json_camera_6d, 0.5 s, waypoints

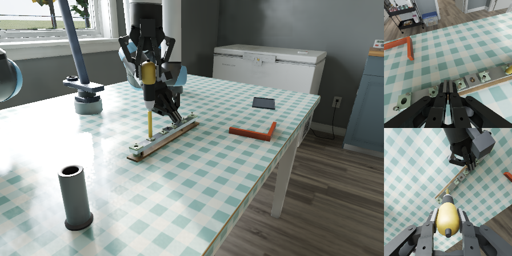R -109 -145 647, -3 92 39, 98 -6 20, 36. L -54 -38 822, 56 80 -22, -72 35 -60, 2. Camera 342, 3 -92 -39
{"right": {"position": [-0.109, -0.145, 0.647], "rotation": [-0.207, -0.384, 0.900, 0.978, -0.058, 0.201], "gripper": 0.036}, "left": {"position": [-0.054, -0.038, 0.822], "rotation": [0.399, -0.494, -0.772, -0.723, 0.350, -0.596], "gripper": 0.002}}

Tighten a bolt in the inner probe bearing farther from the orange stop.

{"right": {"position": [-0.110, -0.141, 0.649], "rotation": [-0.207, -0.384, 0.900, 0.978, -0.061, 0.199], "gripper": 0.024}, "left": {"position": [-0.053, -0.033, 0.823], "rotation": [0.399, -0.488, -0.776, -0.722, 0.354, -0.594], "gripper": 0.006}}
